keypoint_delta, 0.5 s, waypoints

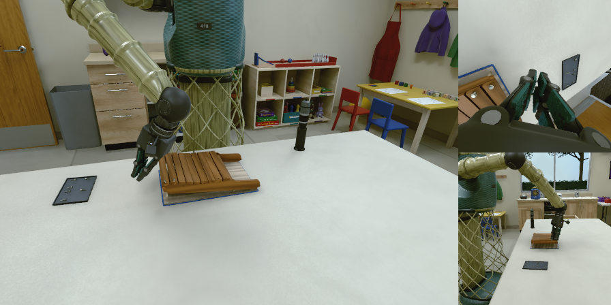R -243 407 686, -47 88 8, -84 -47 27, 6. Base. Camera 517, 1 45 89, 100 -2 0

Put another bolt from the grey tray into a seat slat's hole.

R593485461548495578554512557 B500500500
